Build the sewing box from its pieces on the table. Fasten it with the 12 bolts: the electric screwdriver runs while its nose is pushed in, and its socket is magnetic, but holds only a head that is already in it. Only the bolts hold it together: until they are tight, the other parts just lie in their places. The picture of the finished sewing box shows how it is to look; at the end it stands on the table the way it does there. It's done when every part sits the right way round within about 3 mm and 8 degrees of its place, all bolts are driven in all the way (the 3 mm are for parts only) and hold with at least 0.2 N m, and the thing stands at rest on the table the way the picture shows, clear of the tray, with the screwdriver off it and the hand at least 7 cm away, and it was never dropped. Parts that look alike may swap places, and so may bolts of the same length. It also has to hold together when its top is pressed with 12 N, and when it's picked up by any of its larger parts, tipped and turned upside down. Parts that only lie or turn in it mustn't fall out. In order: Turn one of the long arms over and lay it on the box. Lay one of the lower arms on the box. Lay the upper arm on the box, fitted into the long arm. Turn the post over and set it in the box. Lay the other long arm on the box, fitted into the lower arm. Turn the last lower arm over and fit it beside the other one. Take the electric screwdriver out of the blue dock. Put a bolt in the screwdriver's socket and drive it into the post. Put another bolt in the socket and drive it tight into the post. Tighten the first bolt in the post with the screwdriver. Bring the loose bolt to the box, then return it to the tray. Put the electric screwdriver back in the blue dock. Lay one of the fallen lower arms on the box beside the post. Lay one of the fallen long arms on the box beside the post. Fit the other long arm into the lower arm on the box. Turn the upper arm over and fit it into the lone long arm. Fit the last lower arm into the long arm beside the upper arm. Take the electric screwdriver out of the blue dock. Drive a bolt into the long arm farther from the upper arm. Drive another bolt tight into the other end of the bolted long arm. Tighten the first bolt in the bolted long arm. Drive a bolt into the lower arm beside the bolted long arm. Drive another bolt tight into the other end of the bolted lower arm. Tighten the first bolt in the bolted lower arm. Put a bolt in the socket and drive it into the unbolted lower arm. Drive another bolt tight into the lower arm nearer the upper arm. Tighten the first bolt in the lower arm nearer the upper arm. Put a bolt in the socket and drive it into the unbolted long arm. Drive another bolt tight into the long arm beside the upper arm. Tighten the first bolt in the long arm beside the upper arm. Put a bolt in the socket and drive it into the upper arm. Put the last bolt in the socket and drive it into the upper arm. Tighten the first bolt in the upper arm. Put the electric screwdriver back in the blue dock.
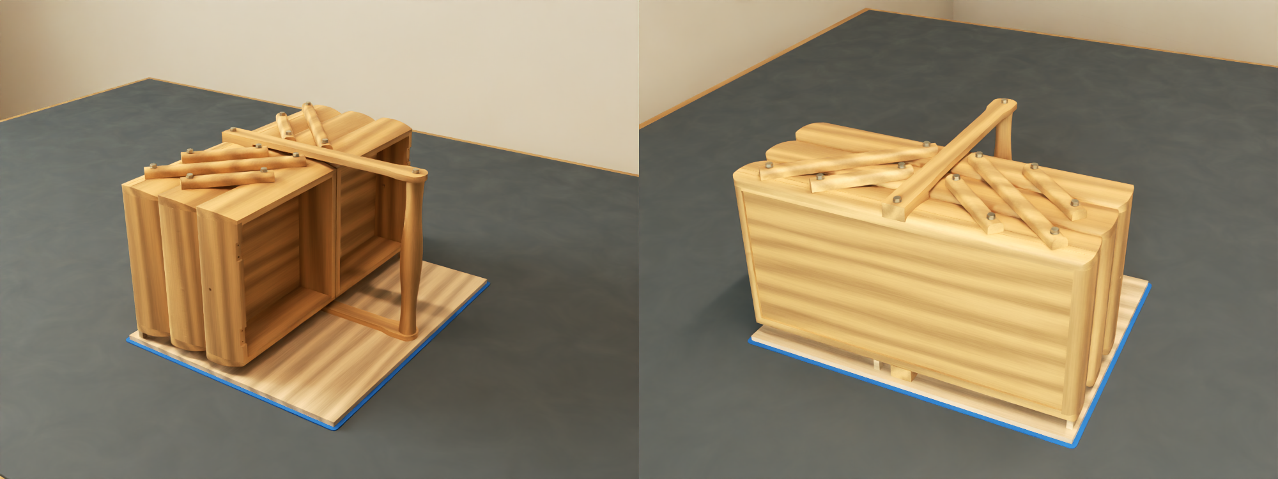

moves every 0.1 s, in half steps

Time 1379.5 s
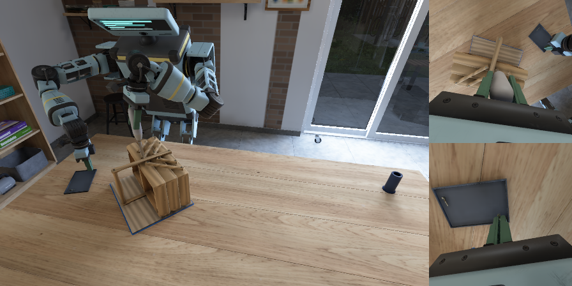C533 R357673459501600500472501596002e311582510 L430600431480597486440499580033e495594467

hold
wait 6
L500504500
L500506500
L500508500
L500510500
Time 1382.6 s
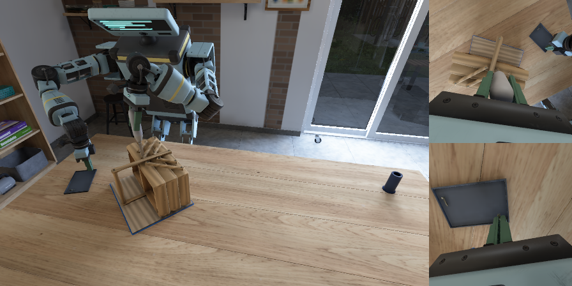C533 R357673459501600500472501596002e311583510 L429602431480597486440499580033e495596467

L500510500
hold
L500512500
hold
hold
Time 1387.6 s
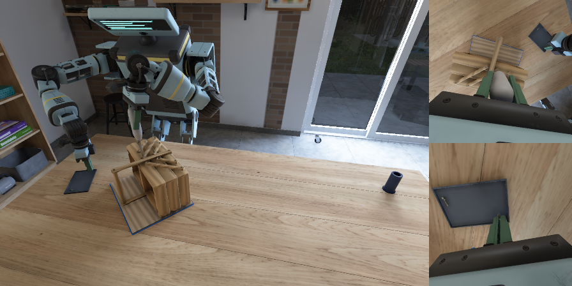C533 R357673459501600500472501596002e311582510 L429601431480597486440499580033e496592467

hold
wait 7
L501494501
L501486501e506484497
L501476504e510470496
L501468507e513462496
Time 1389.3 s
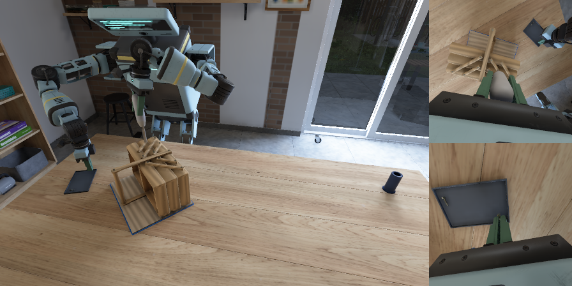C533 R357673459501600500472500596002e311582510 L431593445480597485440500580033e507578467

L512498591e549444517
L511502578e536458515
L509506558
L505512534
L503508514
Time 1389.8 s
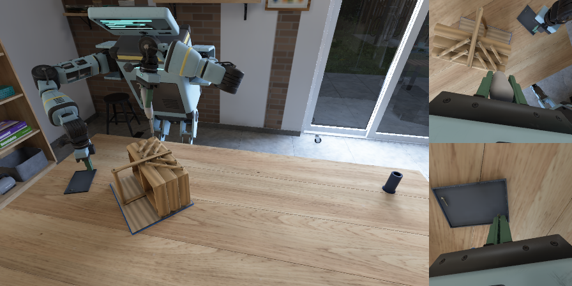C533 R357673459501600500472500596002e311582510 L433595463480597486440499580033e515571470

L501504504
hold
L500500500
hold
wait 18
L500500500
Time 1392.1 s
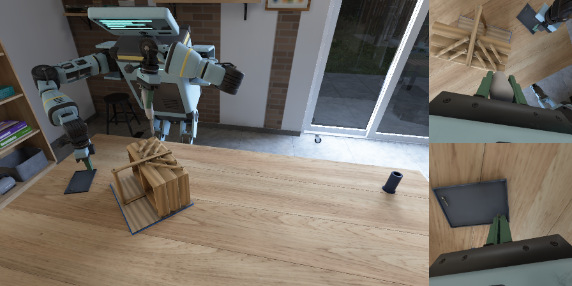C533 R357673459501600500472501596002e311582510 L433595464480597486440499580033e516571471

L504506501
L507514502
L507518502
L501514501
L500506500
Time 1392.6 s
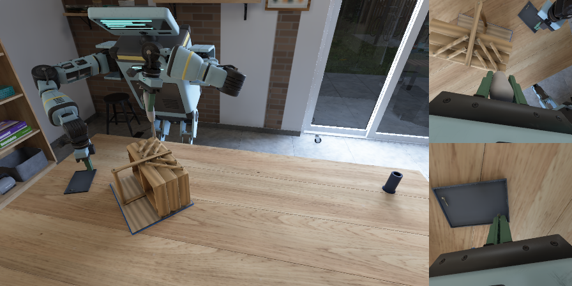C533 R357673459501600500472501596002e311582510 L434599464480597486440499580033e517574471

hold
hold
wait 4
L499500501
L499502501
L500504503
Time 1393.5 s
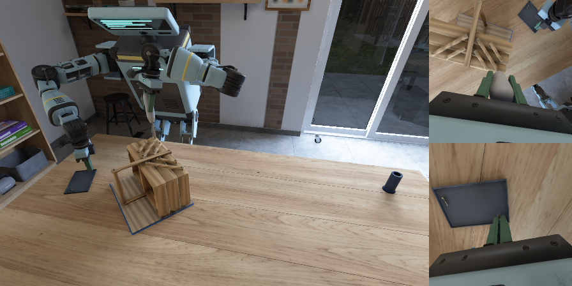C533 R357673459501600500472501596002e311582510 L434600464480597486440499580033e517574471

L501506501
L500506500
L500506500
L500510500
L500512500
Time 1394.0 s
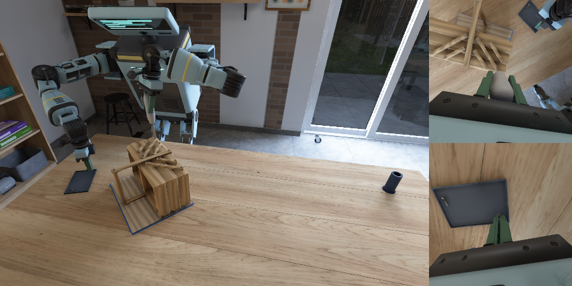C533 R357673459501600500472501596002e311582510 L434601464480597486440499580033e517575471

L500512500
L500512500
L500510500
hold
hold
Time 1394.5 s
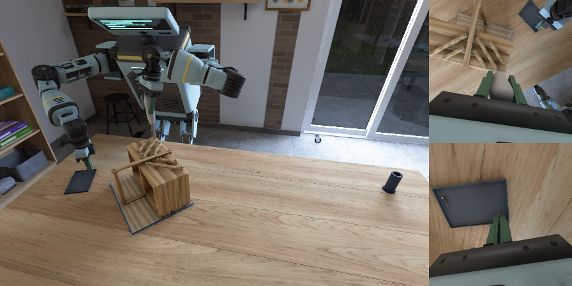C533 R357673459501600500472501596002e311582510 L434602464480597486440499580033e518575471

hold
L500510500
hold
hold
hold
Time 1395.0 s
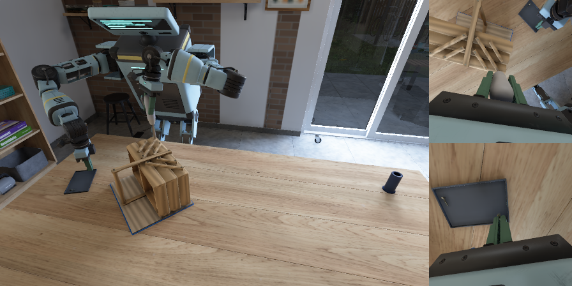C533 R357673459501600500472501596002e311582510 L434602464480597486440499580033e518575471

hold
hold
hold
hold
hold
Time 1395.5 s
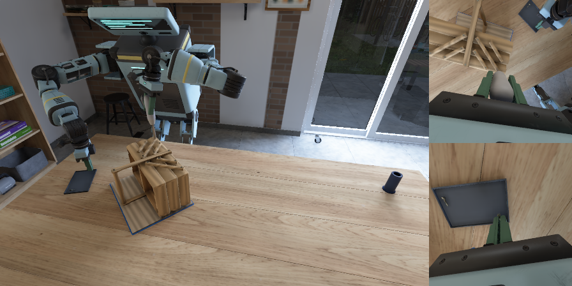C533 R357673459501600500472501596002e311582510 L434602464480597486440499580033e518575471

hold
hold
hold
hold
L500508500
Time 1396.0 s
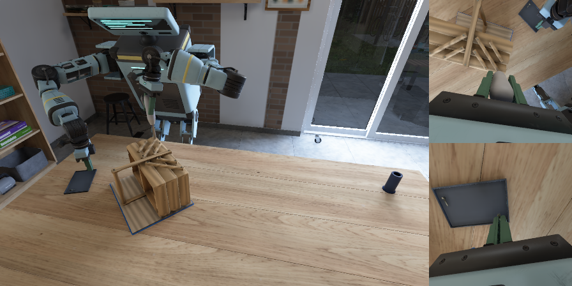C533 R357673459501600500472501596002e311582510 L434603464480597486440499580033e518576471

hold
L500508500
hold
L500510500
hold
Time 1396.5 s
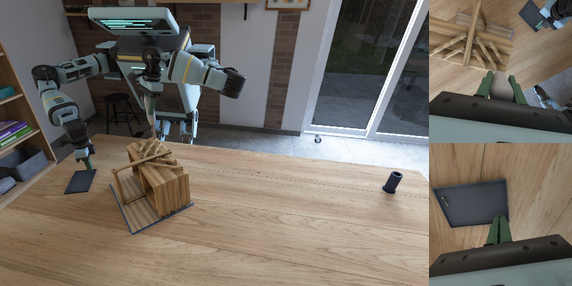C533 R357673459501600500472501596002e311582510 L434603464480597486439499580033e518576471

hold
hold
hold
L499510499
hold
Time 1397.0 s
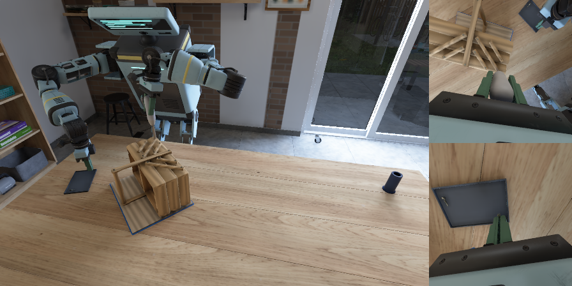C533 R357673459501600500472501596002e311582510 L434603464480597486440499580033e518576471

hold
hold
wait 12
L500506500
L500498500
L500492500
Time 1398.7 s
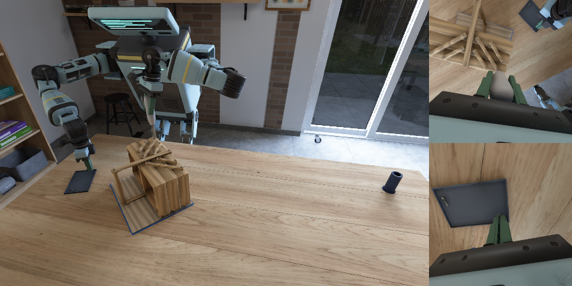C533 R357673459501600500472501596002e311582510 L434602464480597486440499580033e518575471

L499490501
L499488501
L500486500
L500492500
hold
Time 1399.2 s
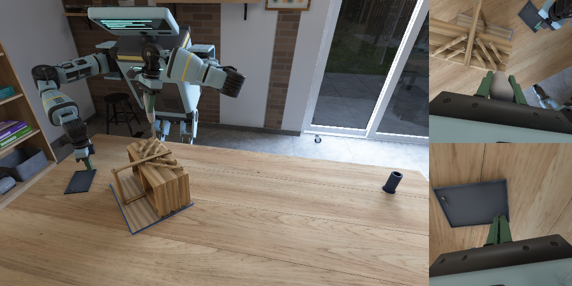C533 R357673459501600500472501596002e311582510 L434600464480597486440499580033e517574471

L500498500
hold
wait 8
L500496500
R500494500500502500500 L501490501
R500490500500504500500 L500482500
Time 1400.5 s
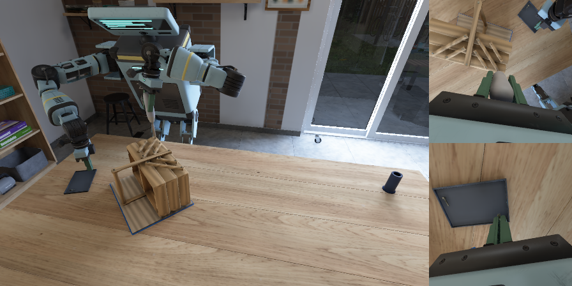C533 R357672459501600500473501596002e311582510 L434599464480597486440499580033e517574471

R500486500500512500500 L493472498
R501486501500520500500 L485466495e480474494
R501488499500528500500 L462468489
R501490499500532500500 L442476483
R501488499500536500500 L423480477
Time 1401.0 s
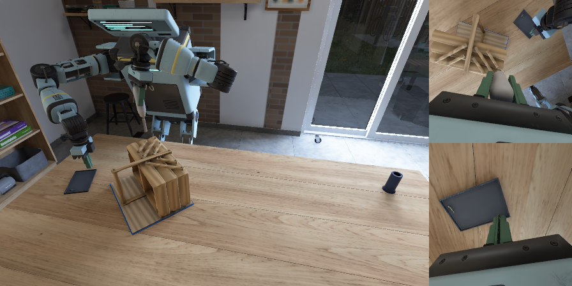C533 R357669459500600499496501600002e310581511 L424592461480597486440499580033e508569468

R501494501500536500500 L413488473
R503494500500536500500e504490499 L409490471
R501494499500536500500 L410490473
R501492499500538500500 L411488474
R501496501500538500500 L414494474
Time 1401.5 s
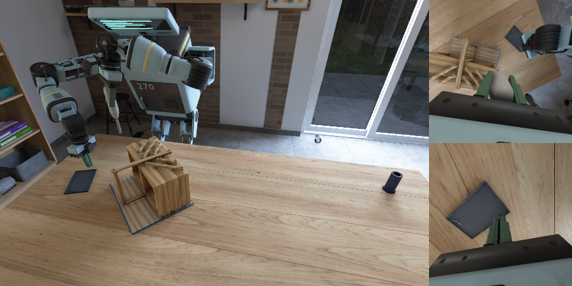C533 R358667459500600499532500595002e310579511 L400589453481597487440499580033e485564466

R501492499500536500500 L423494477
R503492500500536500500 L438498482
R503492500500536500500 L463502488
R501492501500536500500 L485504495
R503492500500536500500 L496502499
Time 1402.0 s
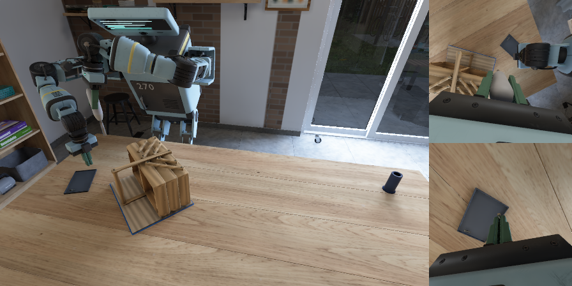C533 R358665459500600499562500578002e310579511 L389590449480597486440499580033e471563468

R503492500500536500500
R503492500500536500500
R501492499500536500500e503490497
R501494499500536500500
R501494499500536500500
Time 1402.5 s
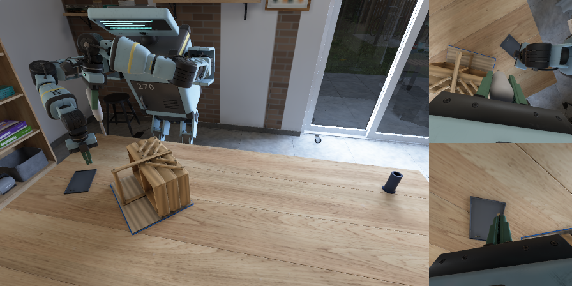C533 R359663459500600499585500553002e310577511 L389590449480597486440499580033e471563468

R501492501500538500500
R500492500500538500500
R501494499500536500500
R503494500500536500500
R503492500500536500500
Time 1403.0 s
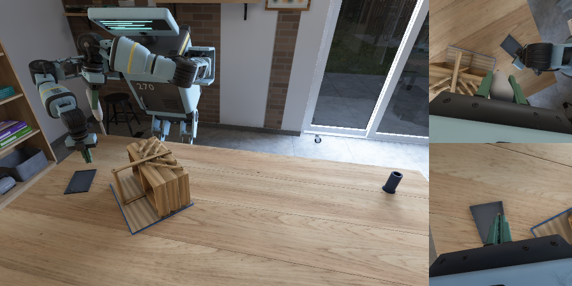C533 R359661459500600499598500520002e310576511 L389590449480597486440499580033e471563468

R501492499500536500500
R501492499500536500500e503490497
R503492500500536500500
R503492500500536500500
R501492499500536500500
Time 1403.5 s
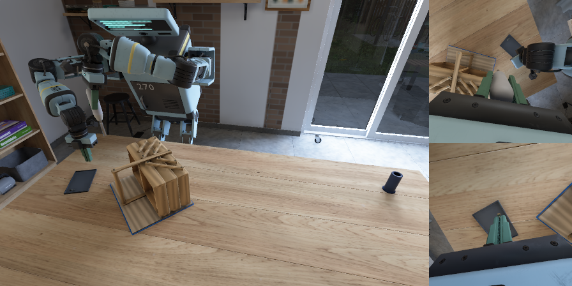C533 R360659459500600499599500485002e310575511 L389590449480597486440499580033e471563467

R501492499500536500500
R503492500500536500500
R503494500500536500500
R503492500503536500500
R504490501507534496500
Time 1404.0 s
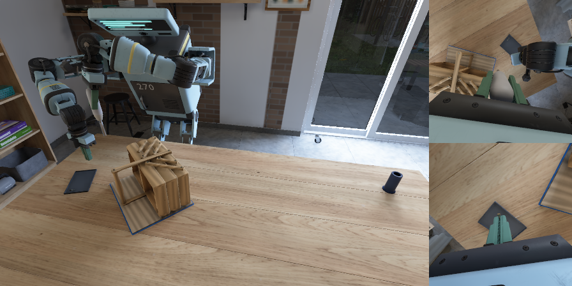C533 R360657459500600501588500452002e310574510 L389590449480597486440499580033e471563468

R506488503510530493500
R508486503516526490500
R511482503520524486500
R513482502522524482500
R514482503522524479500
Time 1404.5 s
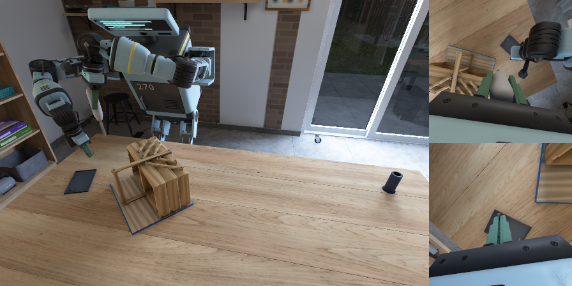C533 R363652460515598516573500432002e311575510 L389590449480597486440499580033e471563468

R516482502520522478500
R516480502517522478500
R517482500517522478500
R518482499517522478500
R520482498516522476500
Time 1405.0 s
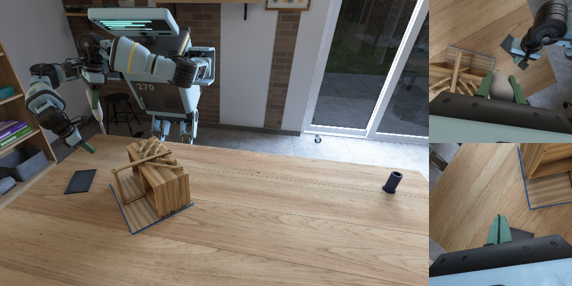C533 R368647460539588527557500418002e310580510 L389590449480597486440499580033e471563468

R520482498515524475500e494512506
R521482496515524475500
R521484496513522473500
R523486495512522472500
R524484493510522473500
